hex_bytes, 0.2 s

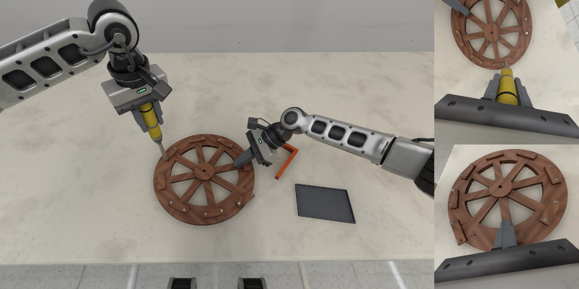R 65 519 320, -66 74 -15, -23 0 97, 0. L -155 335 318, 0 100 0, -80 0 -60, 30. Base. Head 0 53. Camera 545, 0 80 60, 100 0 0

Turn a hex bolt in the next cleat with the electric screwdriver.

800800800800800800FFF94C8757C5800800800D19800800800800800
